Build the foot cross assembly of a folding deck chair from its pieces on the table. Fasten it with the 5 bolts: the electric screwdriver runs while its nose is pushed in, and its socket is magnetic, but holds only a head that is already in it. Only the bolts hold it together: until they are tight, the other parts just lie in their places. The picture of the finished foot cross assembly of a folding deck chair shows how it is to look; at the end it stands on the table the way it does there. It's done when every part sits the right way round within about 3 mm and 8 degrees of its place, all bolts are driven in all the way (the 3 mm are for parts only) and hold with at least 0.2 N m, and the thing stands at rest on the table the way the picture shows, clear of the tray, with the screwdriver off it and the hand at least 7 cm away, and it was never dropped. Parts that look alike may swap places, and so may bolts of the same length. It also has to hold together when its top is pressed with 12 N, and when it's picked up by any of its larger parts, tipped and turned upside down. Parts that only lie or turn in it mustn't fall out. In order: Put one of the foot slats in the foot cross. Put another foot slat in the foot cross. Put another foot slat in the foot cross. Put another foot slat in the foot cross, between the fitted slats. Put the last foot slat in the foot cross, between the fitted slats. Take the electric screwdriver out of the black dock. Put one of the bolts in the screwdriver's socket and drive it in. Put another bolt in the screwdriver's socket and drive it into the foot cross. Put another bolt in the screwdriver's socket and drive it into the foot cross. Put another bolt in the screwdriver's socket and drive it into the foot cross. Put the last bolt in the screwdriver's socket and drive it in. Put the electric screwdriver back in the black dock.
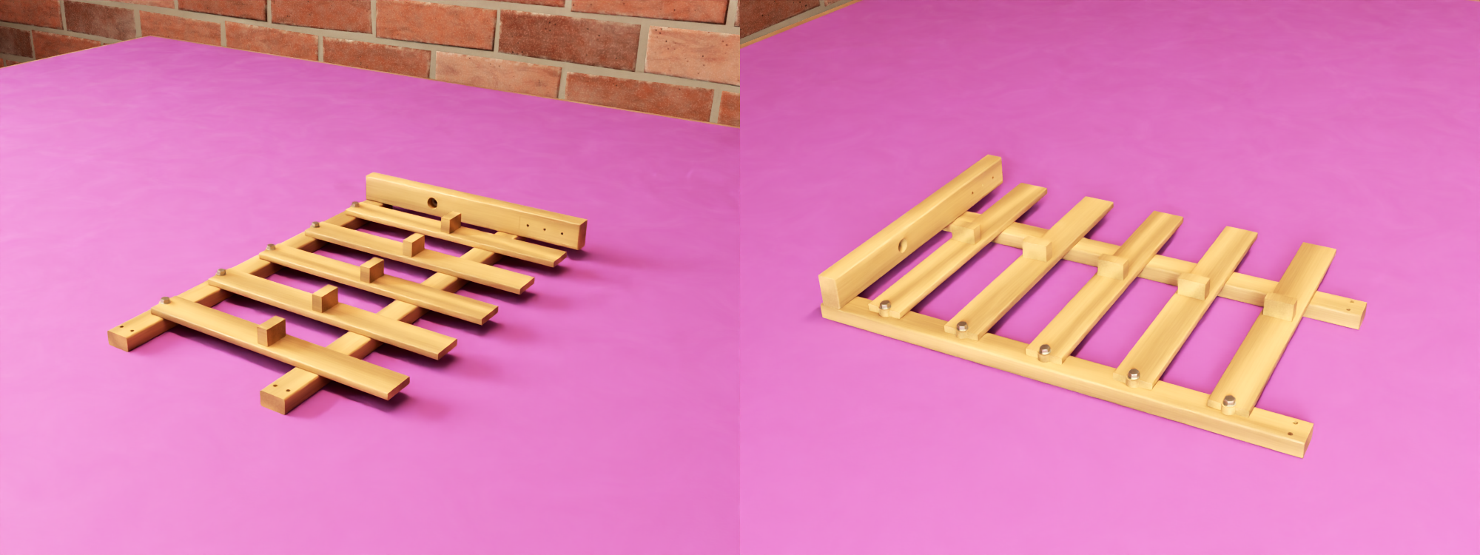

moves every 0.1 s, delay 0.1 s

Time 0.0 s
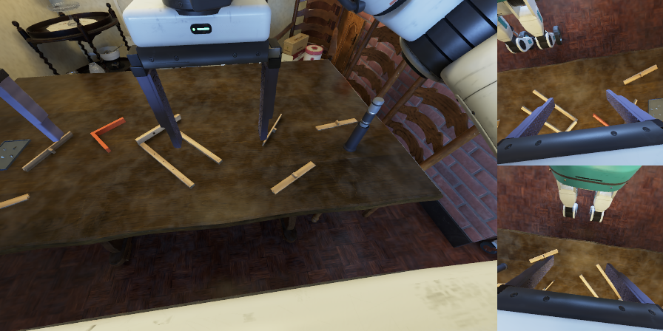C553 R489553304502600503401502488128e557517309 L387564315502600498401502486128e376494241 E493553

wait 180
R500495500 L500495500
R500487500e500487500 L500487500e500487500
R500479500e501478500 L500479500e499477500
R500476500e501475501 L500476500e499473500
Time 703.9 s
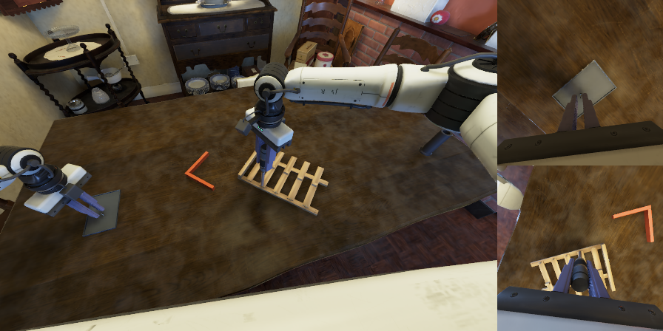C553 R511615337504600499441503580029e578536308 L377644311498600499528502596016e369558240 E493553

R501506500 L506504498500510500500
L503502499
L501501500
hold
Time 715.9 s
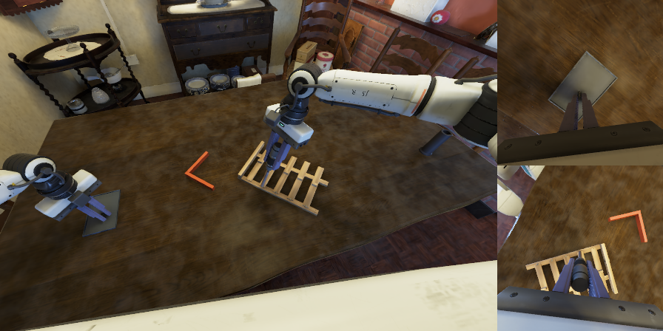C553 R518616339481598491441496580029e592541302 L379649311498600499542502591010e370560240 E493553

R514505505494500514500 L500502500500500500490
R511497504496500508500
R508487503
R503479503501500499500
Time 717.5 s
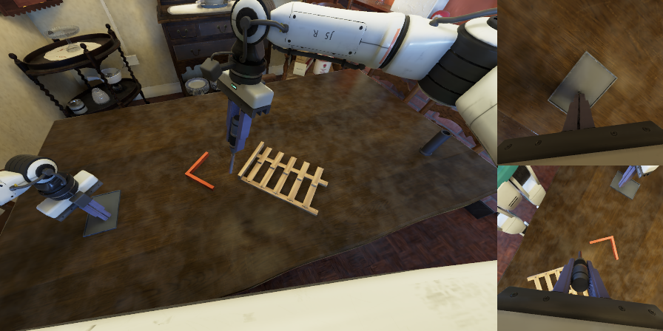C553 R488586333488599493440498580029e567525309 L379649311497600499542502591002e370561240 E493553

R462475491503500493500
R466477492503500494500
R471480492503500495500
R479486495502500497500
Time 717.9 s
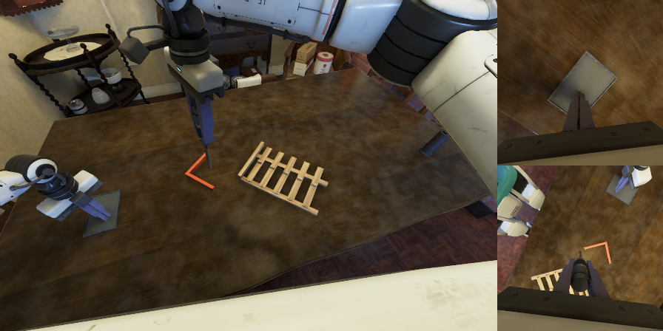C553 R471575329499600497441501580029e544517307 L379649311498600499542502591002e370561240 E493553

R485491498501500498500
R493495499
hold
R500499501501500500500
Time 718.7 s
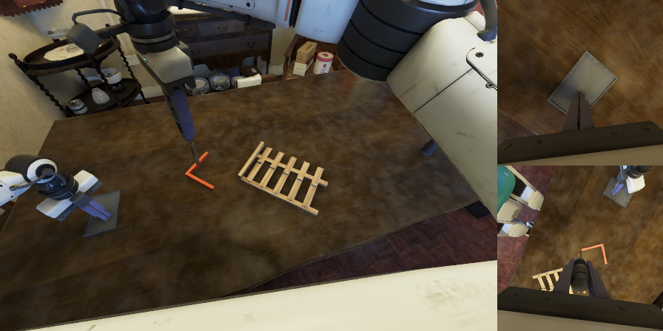C553 R464570327503600500441502580029e534514304 L379649311498600499542502591002e370561240 E493553

R500498500
hold
hold
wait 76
L500498499
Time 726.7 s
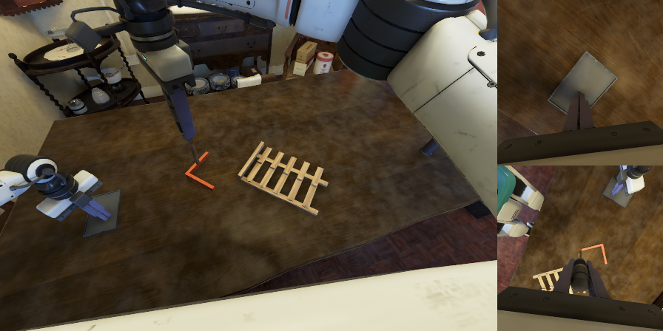C553 R464570327503600500441502580029e535513304 L379649311498600499542502591002e370561240 E493553

L500490499
L501481500500501499500
L506472502502504498500
L514468503505508496500
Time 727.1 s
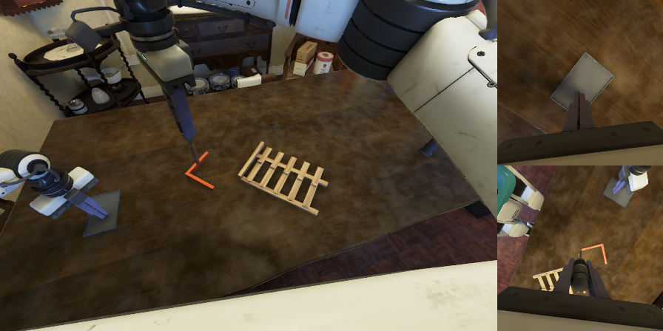C553 R464570327503600500441502580029e535513304 L380644311498600500543501590002e369559239 E493553

L525474506509516492500
L535484508512522489500
L538491509515524489500
L538493509517524490500
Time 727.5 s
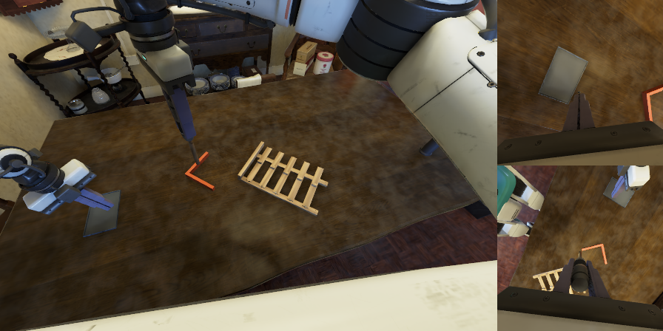C553 R464570327503600500441502580029e535513304 L392634314512598514564482574002e366554233 E493553

L537493509518523491500
L537492509519522492500
L537492509520521494500
L537492509521521495500
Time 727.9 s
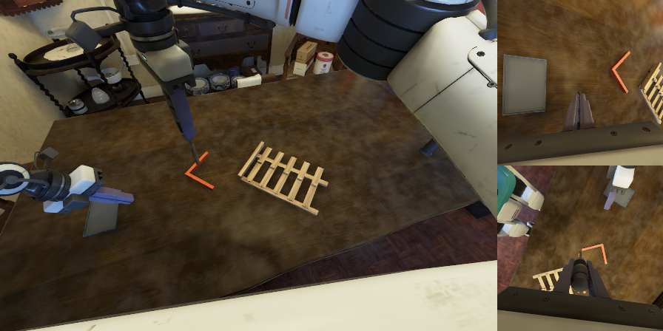C553 R464570327503600500441502580029e535513304 L408631317532589533581456539002e365552227 E493553

L537492508522520496500
L538492508523519496500
L538491509525518497500
L537490509526517499500
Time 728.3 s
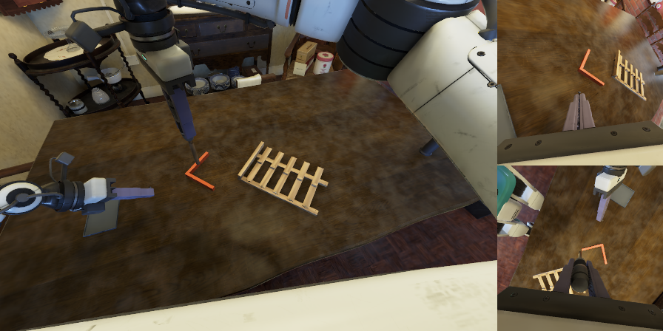C553 R464570327503600500441502580029e535513304 L425627321550572548583445496002e365554224 E493553

L536490509526515500500
L537491508527514500500
L537490508528513500500
L536490509528512501500
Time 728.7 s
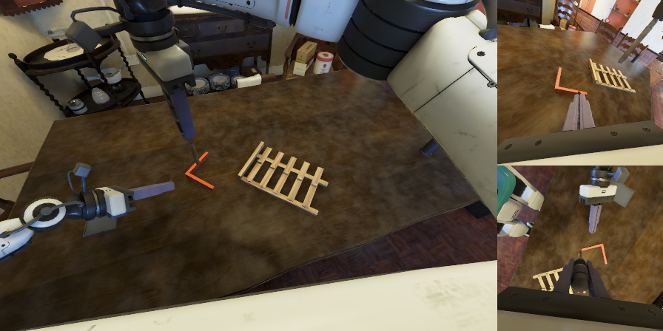C553 R464570327503600500441502580029e535513304 L441623325563549560578455456002e367562223 E493553

L535491508529510502500
R500500500500499499500 L533491506528508502500
R500503500500495499500 L528492504526505503500
R499506500500490500500 L523493504522503503500
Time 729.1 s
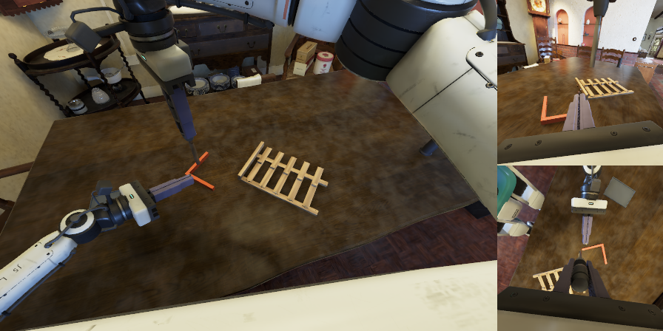C553 R464570327504600500439502579029e534513304 L456619328571523567570480432002e380583217 E493553

R499508500500484500500 L518495503516502502500
R499510501500481500500 L512496501511502501500
R499510501500481500500 L506498500
R500509501500482500500
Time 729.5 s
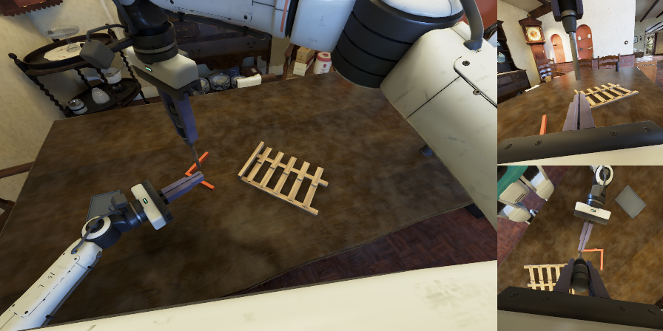C553 R464574327504600501422502562029e534516304 L463617329573510568569498427002e393595214 E493553

R501507500500486500500
R501505500500491500500
hold
R500500500
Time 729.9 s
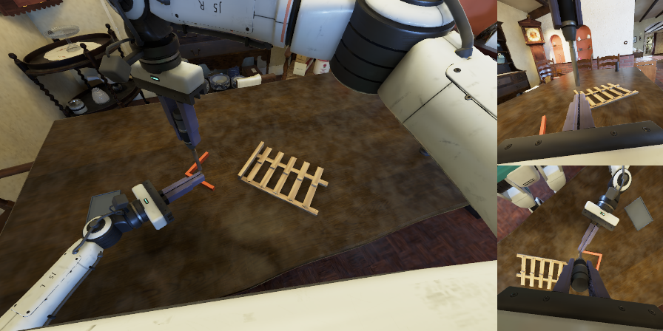C553 R464578328503600501411502546029e534518305 L463617329573510568569498427002e394596214 E493553

hold
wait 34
R500500499500499500500
R500501499500498500500
R500503500
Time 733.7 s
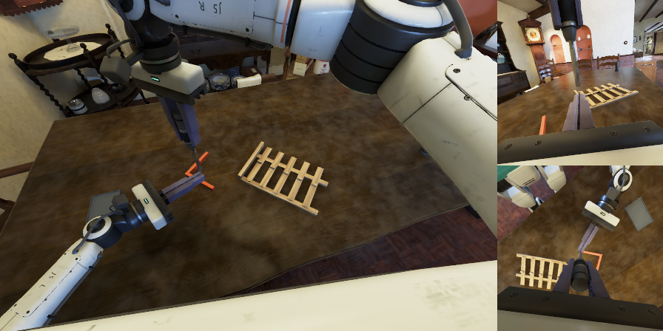C553 R464578327503600501411502546029e534518305 L463617329573510568569498427002e394596214 E493553

R500504500
R500505500
R500505500 L500499500
R500503500
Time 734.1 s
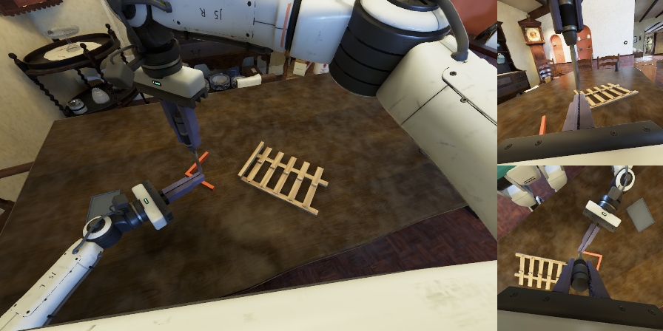C553 R464580327503600501411503545029e535519305 L463617329573510568569498427002e394596214 E493553

R500502500
R500501500500496500500 L500500500
R500500500500492500500
R500500500500497500500
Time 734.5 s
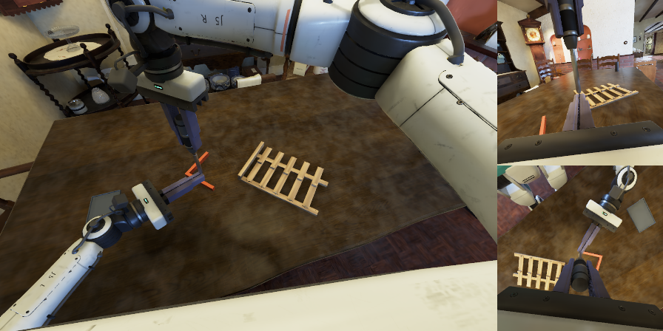C553 R464581327503600501410502543029e535520305 L463617329573510568568498427002e393595214 E493553

R500500500500505500500
R500499500500510500500
R500498500500511500500
R500499500500505500500
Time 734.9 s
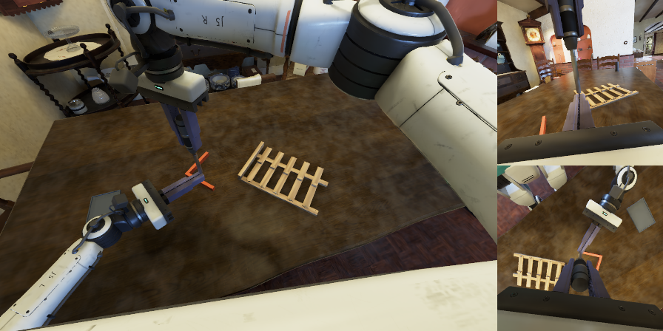C553 R464581328503600501411502546029e535520305 L463617329573510568568498427002e394595214 E493553

R500499500500497500500
R500499500500495500500
hold
hold
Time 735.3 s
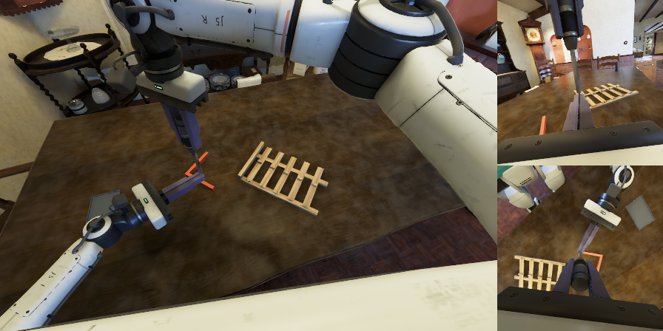C553 R464581328503600501412502547029e535520305 L463617329573510568569498427001e394595214 E493553

hold
hold
hold
hold
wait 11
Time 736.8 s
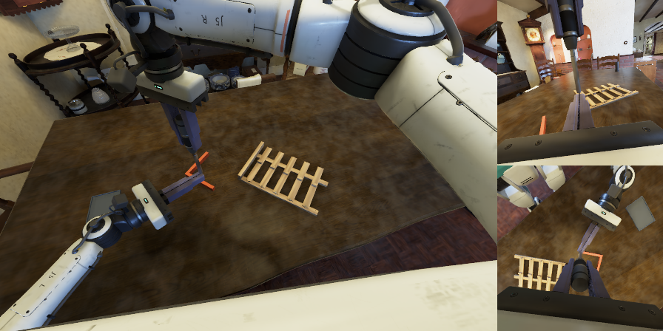C553 R464581328503600501412502547029e535520305 L463617329573510568569498427001e394595214 E493553

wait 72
L500500500500500500514
L500500500500500500510
hold
hold
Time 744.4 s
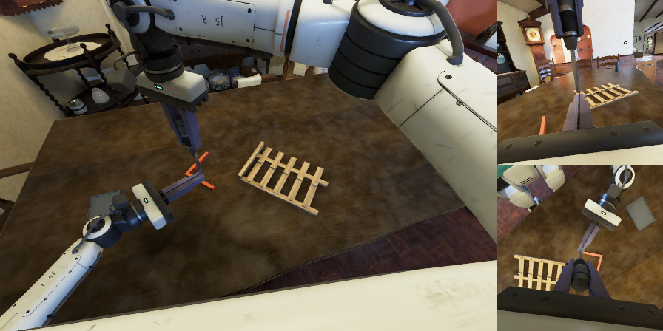C553 R464581328503600501412502547029e535520305 L463617329573510568569498427002e394595214 E493553

hold
R503498501 L496500497
R508496503 L490499492
R517501507 L482497489
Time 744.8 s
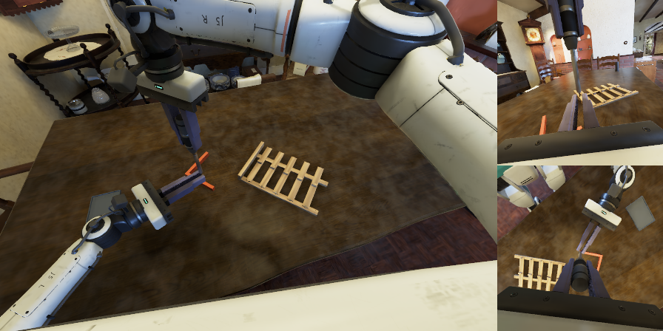C553 R465581328503600501412502547029e535520305 L463617329573510568569498427012e393595213 E493553

R527511512 L474495489
R534520515 L466494493
R537523517 L461493497
R539523517 L462493500
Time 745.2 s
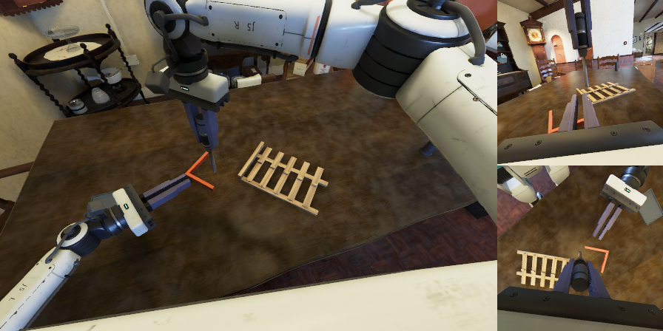C553 R476586333503600501412502547029e546522308 L451615325573510568569498427012e389592208 E493553

R540523516 L467493502
R537522516 L475495503
R530523514 L482497503
R521523510 L489498502
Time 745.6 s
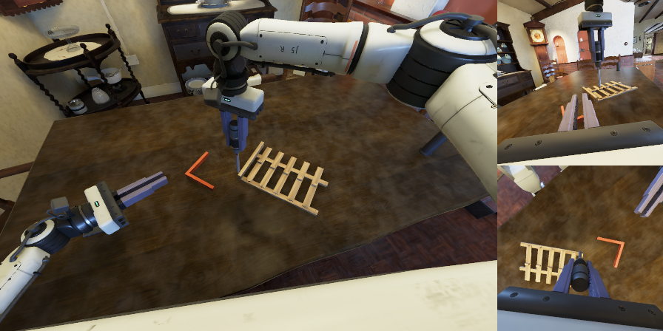C553 R493596340503600501412502547029e561528310 L436612325573510568568498427012e386588207 E493553

R512523505
R506521502500500499500
R502519501
R500512501
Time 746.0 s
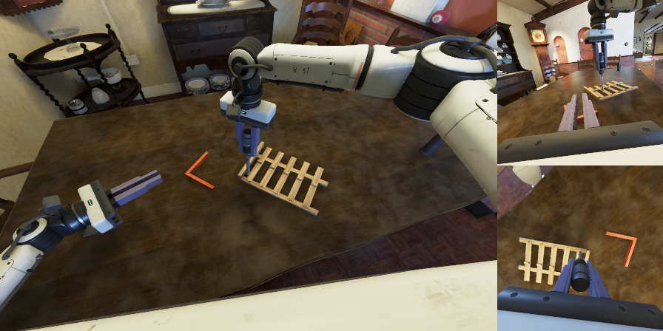C553 R499607343504600501412503547029e565533310 L434611326573510568568498427012e385588208 E493553

R500504500
hold
hold
hold
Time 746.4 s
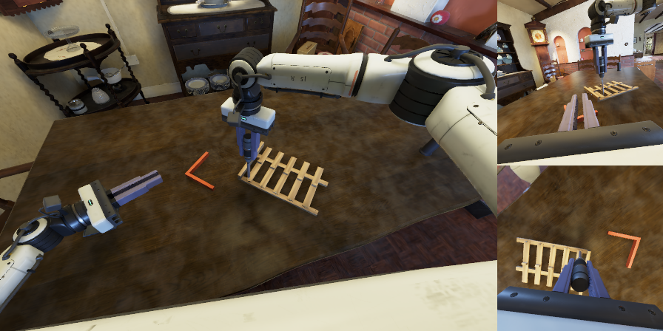C553 R500610343504600501412503547029e564535310 L434612326573510568569498427012e385588208 E493553

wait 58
R500501500
R500504500
R501505500
R501504500
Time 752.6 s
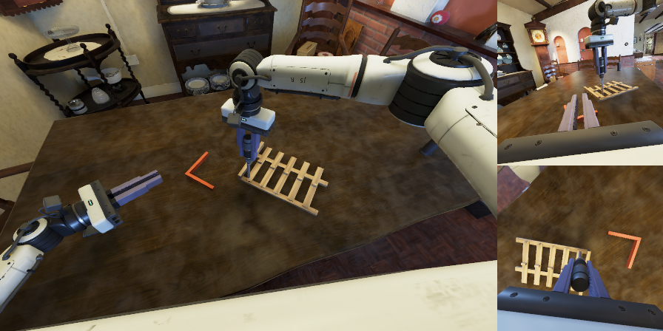C553 R500611343504600501412503547029e564535310 L434612326573510568569498427012e385588208 E493553

R500504500
R500504500
hold
hold
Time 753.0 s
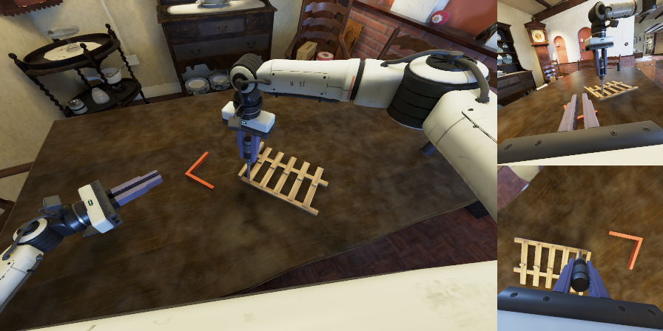C553 R500613343504600501412503547029e564536310 L434612326573510568569498427012e385588208 E493553

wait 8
R500500500
R500502500
R500505500
R500505500
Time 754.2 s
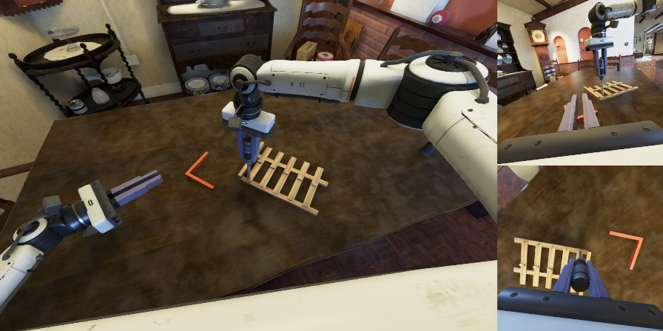C553 R500614343504600501412503547029e564537310 L434611326573510568569498427012e385588208 E493553

R501504499
R501505499
R501506500
hold
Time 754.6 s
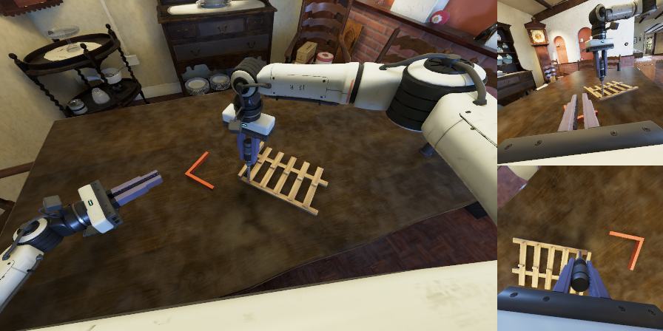C553 R500615343503600501412502547029e564537310 L434611326573510568569498427012e385588208 E493553

hold
hold
hold
hold
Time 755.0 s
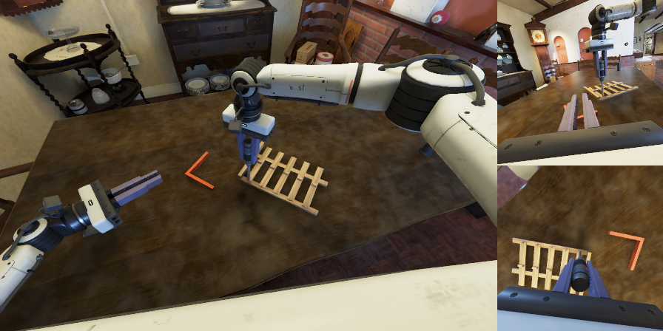C553 R500615343503600501412503547029e564537310 L434612326573510568569498427012e385588208 E493553

R501505499
hold
hold
hold
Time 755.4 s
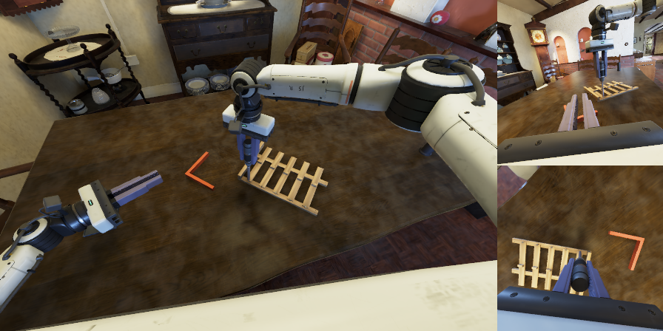C553 R500616343503600501412502547029e564538310 L434611326573510568569498427012e385588208 E493553

R501504500
hold
hold
hold
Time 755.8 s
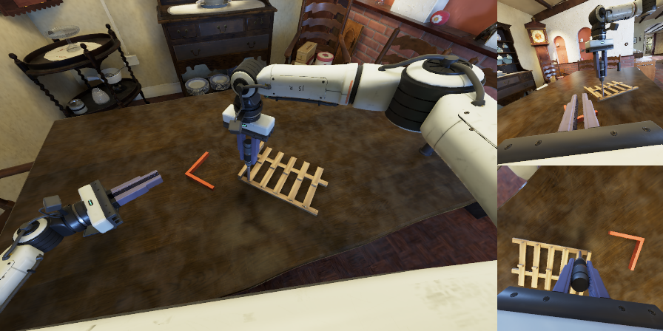C553 R500616343503600501412503547029e564538310 L434611326573510568569498427012e385588208 E493553

R501504499
hold
hold
R501505500
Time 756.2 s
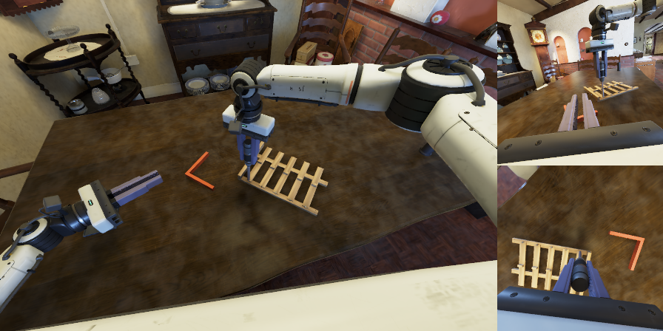C553 R500616343503600501412502547029e564538310 L434611326573510568569498427012e385588208 E493553

hold
hold
hold
R501505499
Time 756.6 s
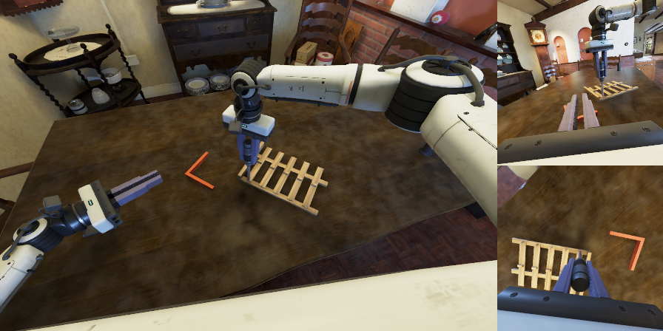C553 R500616343503600501412503547029e564538310 L434611326573510568569498427012e385588208 E493553

hold
R501505500
hold
hold
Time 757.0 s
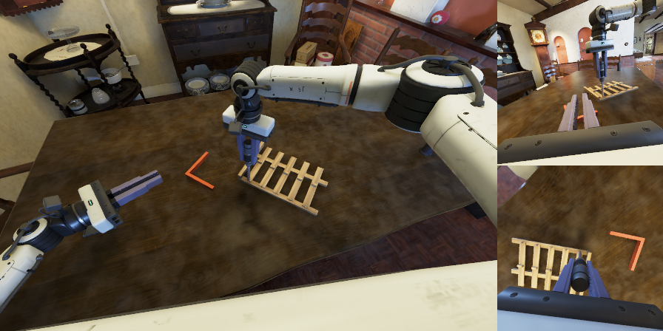C553 R500616343503600501412502547029e564538310 L434611326573510568569498427012e385588208 E493553

R500505499
hold
hold
hold
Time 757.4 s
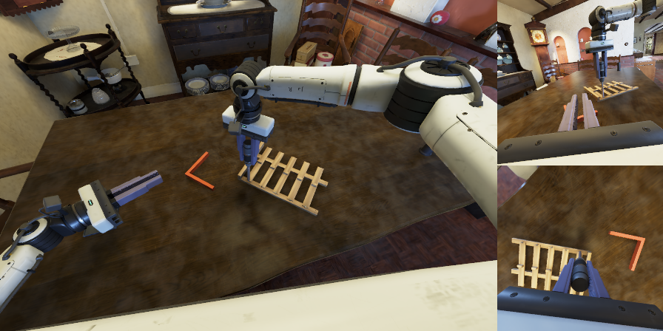C553 R499616343504600501412503547029e564538310 L434611326573510568569498427012e385588208 E493553

hold
hold
hold
hold
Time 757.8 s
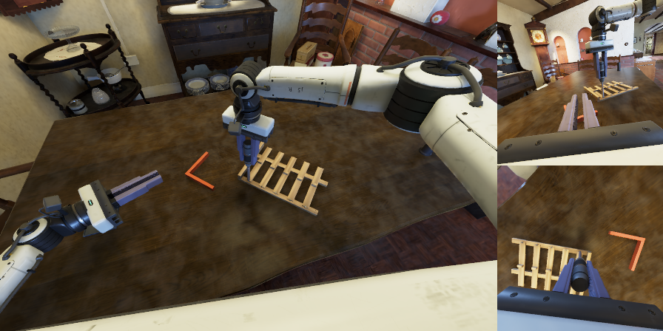C553 R499616343504600501412503547029e564538310 L434611326573510568569498427012e385588208 E493553

R501504500
hold
hold
hold
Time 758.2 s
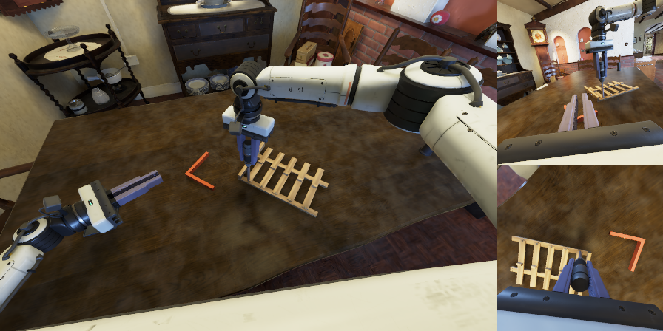C553 R500616343504600501411503546029e564538310 L434611326573510568569498427012e385588208 E493553

hold
R501501499
R501498499
hold
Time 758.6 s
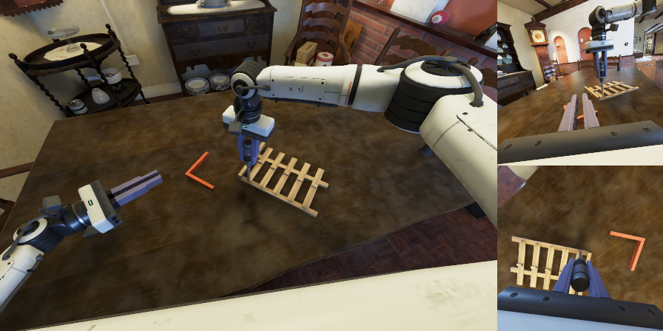C553 R500616343503600501412503547029e564538310 L434611326573510568569498427012e385588208 E493553

hold
hold
hold
hold
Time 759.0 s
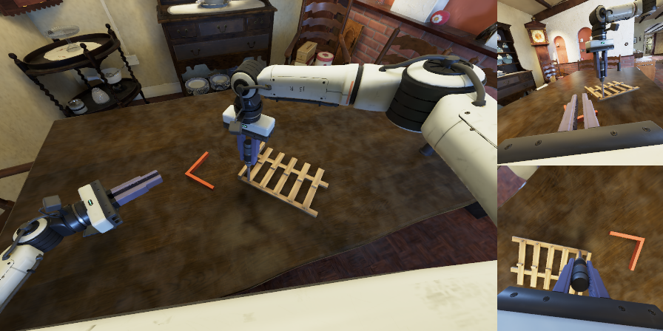C553 R500616343503600501412502547029e565538310 L434611326573510568569498427012e385588208 E493553

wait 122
R501499500
R502499501499500501500
R505499502498500504500
R509500503497500508500
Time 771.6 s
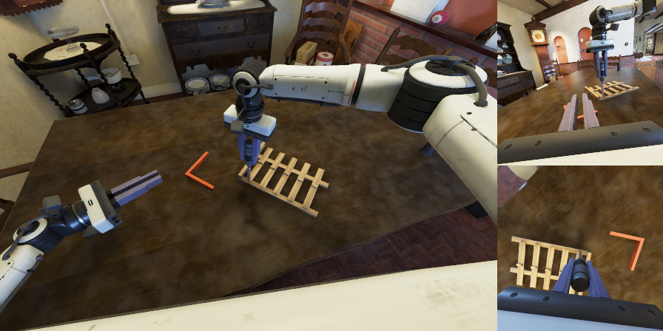C553 R500616343501600500411501546029e565538310 L434612326573510568569498427012e385588208 E493553

R513500505495500513500
R516501506494500516500
R516502507494500516500
R515503507494500515500
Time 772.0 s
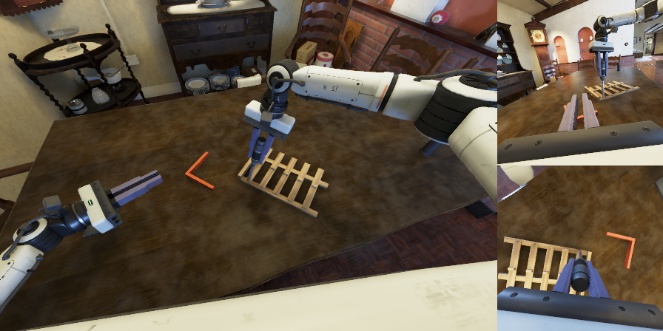C553 R507616345480598492413486547029e578542307 L434611326573510568569498427012e385588208 E493553

R514504506494500514500
R512497505496500509500
R509487503499500503500
R512477501
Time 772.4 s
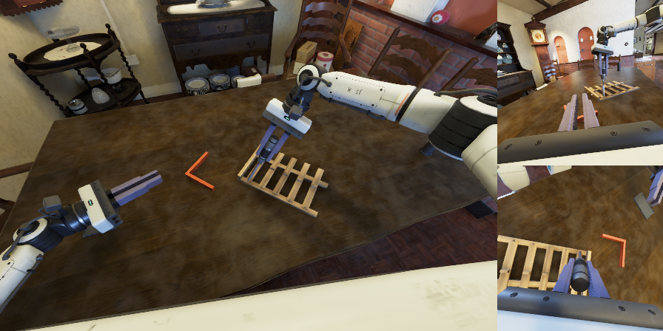C553 R513616348463592485416474548029e587548303 L434611326573510568569498427012e385588208 E493553

R519470498501500499500
R530472492501500497500
R539480483501500495500e533483484
R543485478502500494500
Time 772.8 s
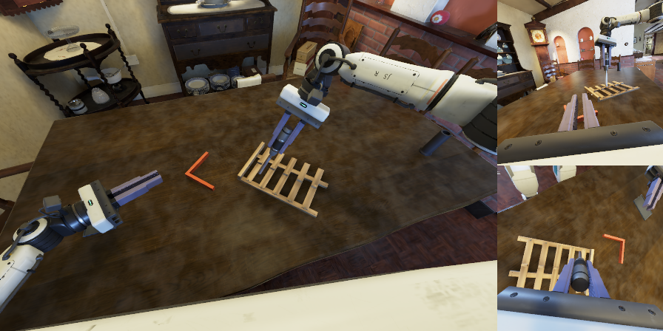C553 R523605345466593487416476548029e595542301 L434612326573510568569498427012e385588208 E493553

R544486477502500493500
R545487476502500493500
R546488475501499493500
R546488476501499493500
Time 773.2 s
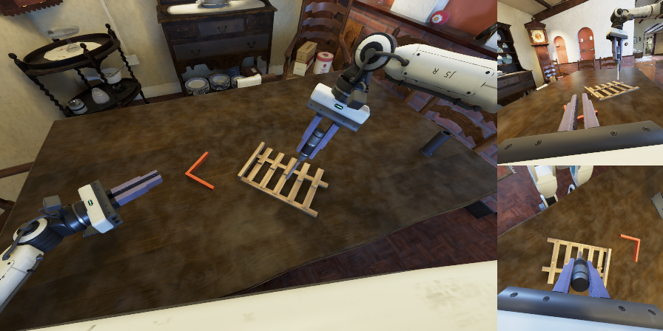C553 R543599335476597492414482547029e611536290 L434612326573510568568498427012e385588208 E493553

R544488478502500493500
R544487478502500493500
R545486477502500493500
R545486477502500494500
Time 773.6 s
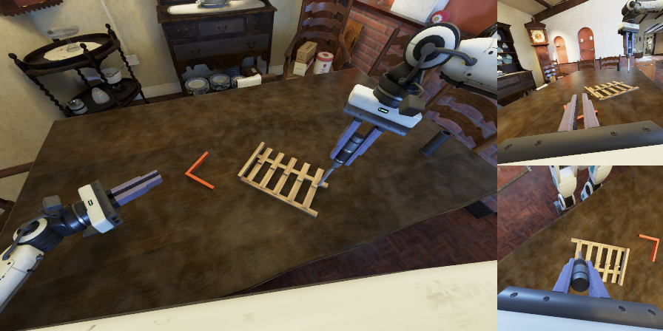C553 R563594324486599495412490547029e623533277 L434611326573510568568498427012e385588208 E493553

R545485478502500494500
R545485478501500493500
R544486478501500493500
R540487479502500493500
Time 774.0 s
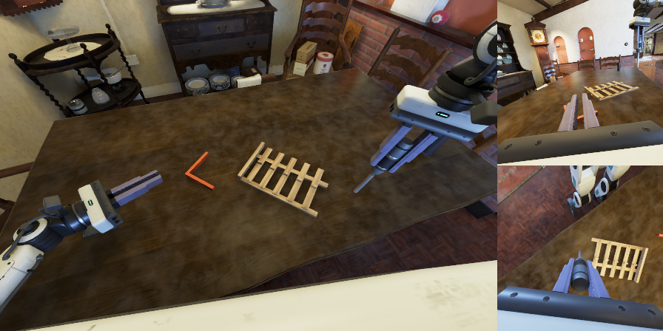C553 R583587314495600499412496547029e631532260 L434611326573510568568498427012e385588208 E493553

R536489482502500494500
R527491486501500496500
R518494490500500497500
R510496495
